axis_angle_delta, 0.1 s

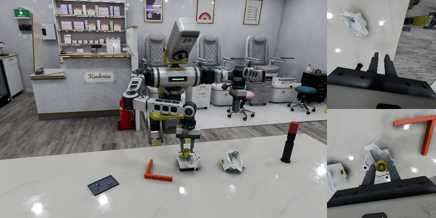R 475 -45 112, -1 -1 -100, -26 -97 1, 34. L 345 265 254, 0 0 -100, -99 11 0, 18. Base. Camera 1327 -342 645, -92 19 -34, 20 98 1

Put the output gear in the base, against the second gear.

right position: 0.1 0.0 -0.2; rotation: 0.00 0.00 1.00 1.5; gripper: 2.4
left position: 0.0 0.0 0.0
